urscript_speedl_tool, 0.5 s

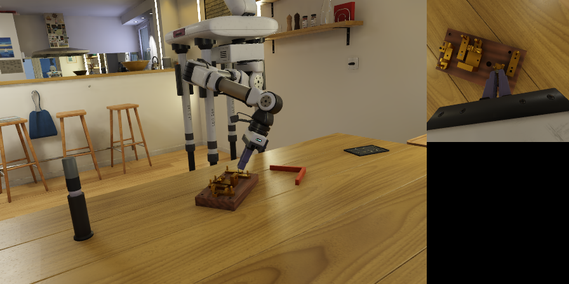R 70 326 971, -46 89 -4, -8 0 100, 6. Base. Camera 399, -2 24 97, 100 7 0

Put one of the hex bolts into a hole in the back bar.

speedl(in_tool([-0.002, -0.002, 0.007, 0.00, 0.00, 0.00]), a=5)
rq_move(244)
set_base([0.000, 0.000, 0.000])
